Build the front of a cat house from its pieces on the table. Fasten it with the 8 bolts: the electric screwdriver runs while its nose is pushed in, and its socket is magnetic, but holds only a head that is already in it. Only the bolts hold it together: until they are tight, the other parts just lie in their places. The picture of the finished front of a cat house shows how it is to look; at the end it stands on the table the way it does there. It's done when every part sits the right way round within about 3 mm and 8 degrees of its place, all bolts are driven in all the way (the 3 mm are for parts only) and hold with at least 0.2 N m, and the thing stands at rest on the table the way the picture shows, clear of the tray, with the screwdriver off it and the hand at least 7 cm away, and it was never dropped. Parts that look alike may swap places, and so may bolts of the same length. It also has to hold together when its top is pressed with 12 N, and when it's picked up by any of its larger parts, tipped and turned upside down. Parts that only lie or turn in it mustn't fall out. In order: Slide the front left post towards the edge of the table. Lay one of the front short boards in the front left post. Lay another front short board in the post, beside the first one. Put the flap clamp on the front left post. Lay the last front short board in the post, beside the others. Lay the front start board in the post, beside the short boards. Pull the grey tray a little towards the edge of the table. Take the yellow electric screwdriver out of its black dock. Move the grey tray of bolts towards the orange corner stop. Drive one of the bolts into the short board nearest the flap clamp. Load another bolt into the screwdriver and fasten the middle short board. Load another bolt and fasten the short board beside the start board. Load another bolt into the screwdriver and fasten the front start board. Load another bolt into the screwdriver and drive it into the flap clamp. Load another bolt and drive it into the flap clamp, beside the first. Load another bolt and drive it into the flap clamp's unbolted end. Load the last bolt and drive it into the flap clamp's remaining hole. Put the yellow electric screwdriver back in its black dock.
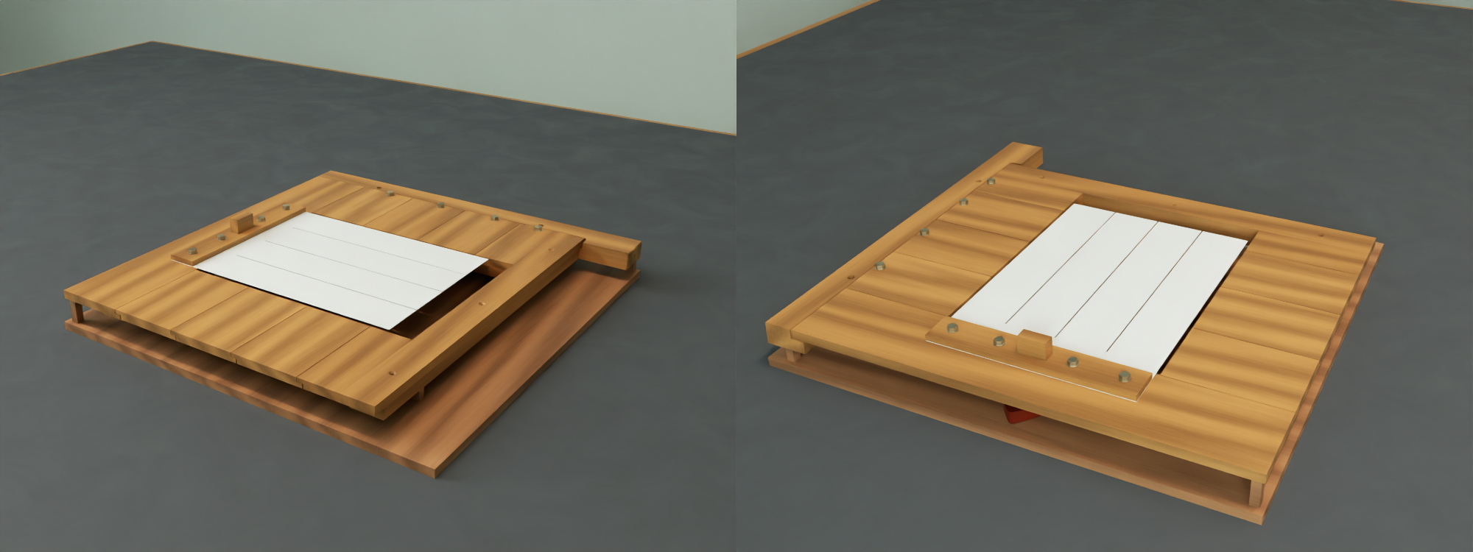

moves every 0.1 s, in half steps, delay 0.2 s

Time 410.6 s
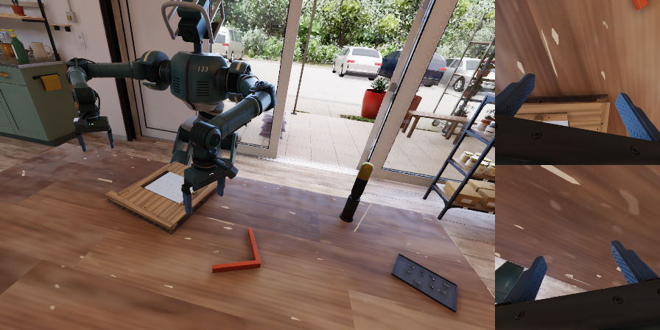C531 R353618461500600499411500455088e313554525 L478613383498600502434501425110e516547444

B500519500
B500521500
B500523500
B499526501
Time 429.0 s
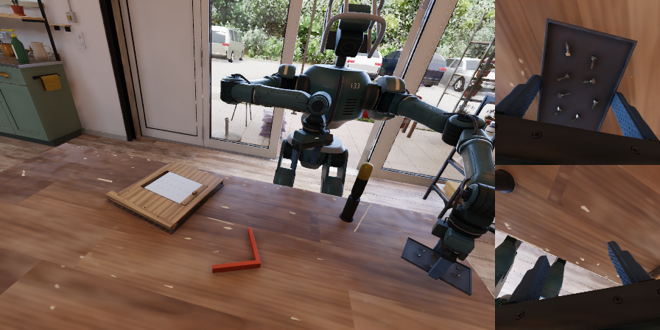C531 R557595415500600500412500453075e490546452 L636622347500600502433502426096e668552410

R599452482
R595450481500500500496
R593448482
R590450483
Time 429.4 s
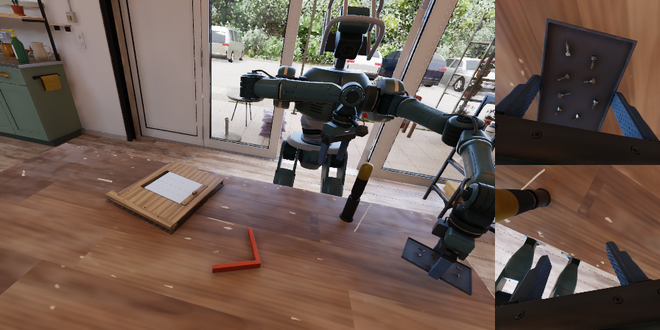C531 R577586411500600500412500453071e507540442 L636622347500600502433502426096e668553410

R577458486
R563468488499500497500
R537482493
R512494499498500499503
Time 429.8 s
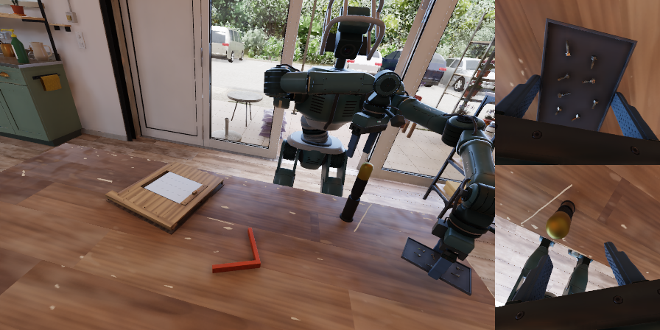C531 R594576407500600500412500453071e525534437 L636622347500600502433502426096e668553410

hold
R499500502500500500496
hold
hold
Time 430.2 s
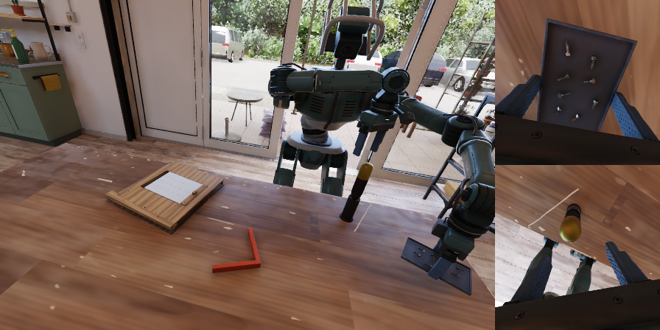C531 R597575407501600500412501453072e530533436 L636622347500600502433502426096e668553410

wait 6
B500501500
B501505500
R500498500 B503512500
B505516500
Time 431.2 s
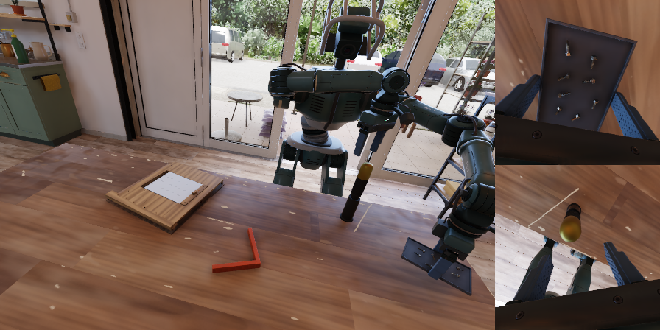C531 R598575407501600500412501453070e530533436 L636622347500600502433502426096e669553410

B504514500
hold
hold
hold
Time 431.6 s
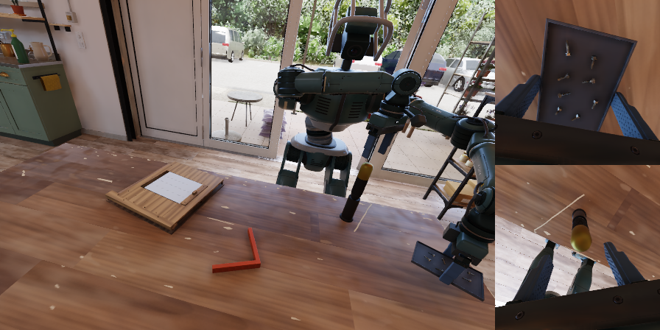C531 R603575404501600500412501453070e535533434 L642623344500600502433502426096e673553407

hold
hold
hold
hold
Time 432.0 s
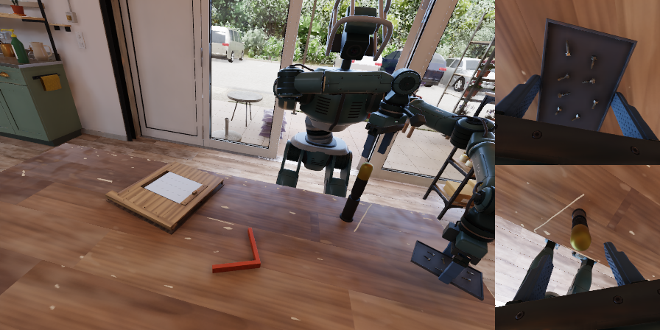C531 R603575404501600500412501453070e535533434 L641622344500600502433502426096e674553407

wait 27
R499506502500500500495
R498526499
R495548497500500500487
R492568498498500499500
R492578498498500499494
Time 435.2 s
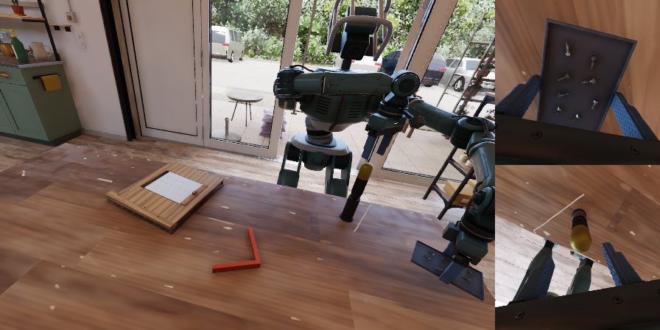C531 R603576404501600500412501453066e535534433 L641622344500600502433502426096e674553407

R494576499
R496566498500500500497
R500548500
R502532501
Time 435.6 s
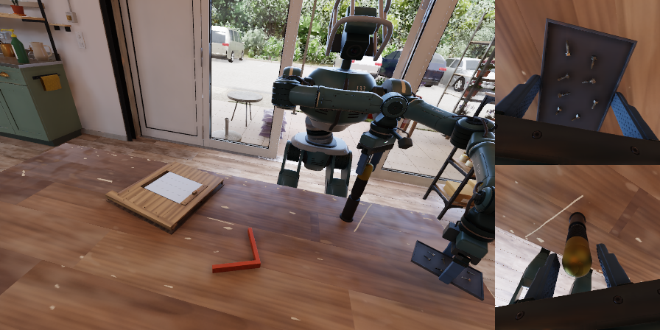C531 R601592403501600500412501453051e532541432 L641622344500600502433502426096e674553407

hold
hold
R499498502500500500460
R499498502500500500460
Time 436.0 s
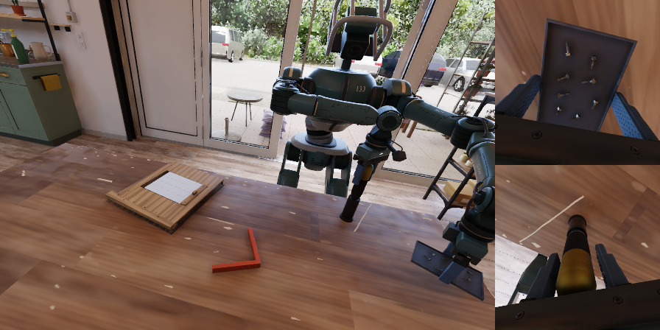C531 R601600403501600500412501453048e532545432 L641622344500600502433502426096e674553407

R499500502500500500461
R498500499
hold
hold
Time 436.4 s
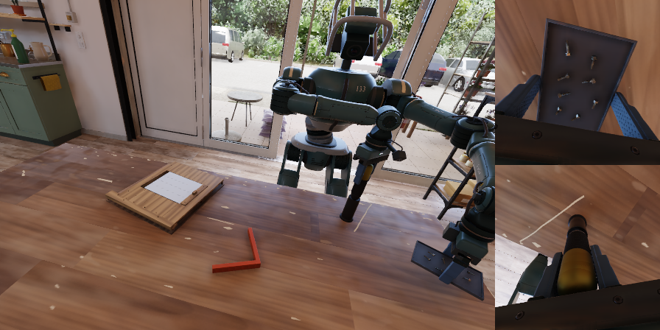C531 R601600403501600500412501453036e532545432 L641622344500600502433502426096e674553407

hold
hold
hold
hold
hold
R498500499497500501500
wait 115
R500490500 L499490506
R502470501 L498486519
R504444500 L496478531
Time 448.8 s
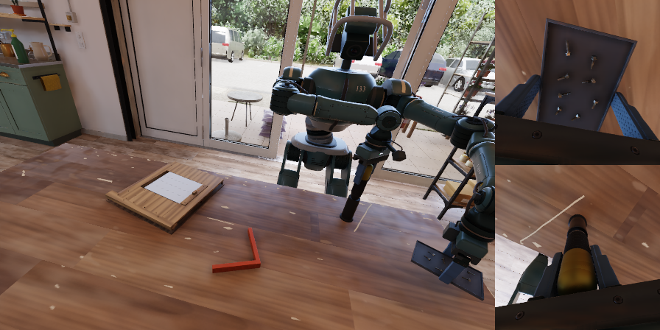C531 R601600403502600500412501453036e532545432 L641622344500600502433502426096e674553407

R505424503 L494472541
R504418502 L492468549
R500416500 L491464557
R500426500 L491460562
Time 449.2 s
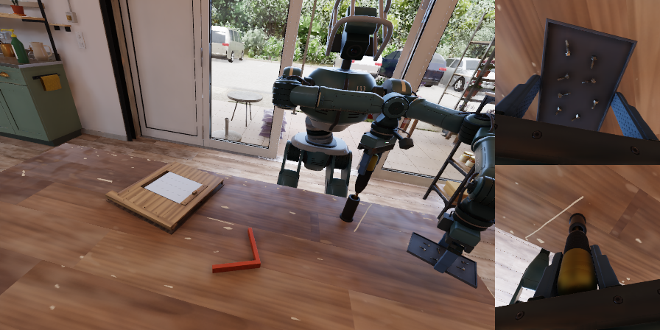C531 R602588403501600499412500453036e533541432 L640619351500600502433501426096e680550409

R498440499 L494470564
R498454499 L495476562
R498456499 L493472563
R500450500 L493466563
